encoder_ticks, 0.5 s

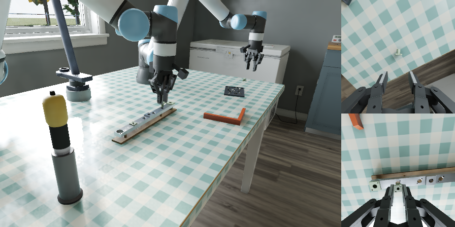R joints 42 23 104 126 90 46, 398 63 75, -2 -1 -100, -7 -100 1, 18. L joints -54 22 103 126 90 6, 511 810 86, 0 0 -100, -86 50 0, 46. Camera 843 -585 342, -49 78 -39, 84 54 3
2523,2310,3232,3481,3069,2571,18,1436,2304,3223,3478,3072,2117,46

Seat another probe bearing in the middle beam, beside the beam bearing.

2523,2314,3234,3486,3069,2572,9,1436,2304,3224,3479,3072,2117,46
